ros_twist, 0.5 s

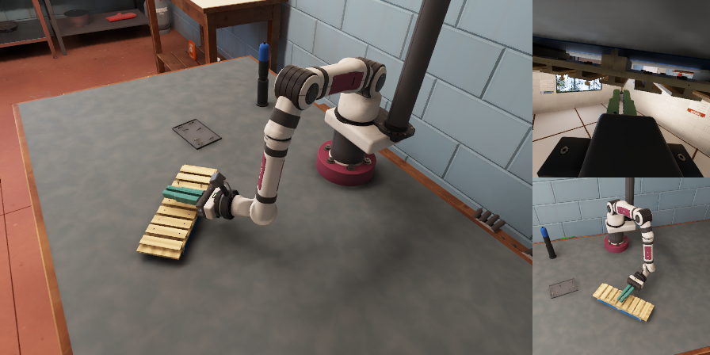R 505 -79 66, 60 -79 -13, 79 61 -6, 6. Camera 667 580 685, -42 -63 -66, -85 53 4

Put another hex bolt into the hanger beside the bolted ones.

twist: {linear: {x: -0.002, y: 0.001, z: -0.015}, angular: {x: -0.01, y: 0.00, z: 0.00}}
gripper: {position: 0.000}
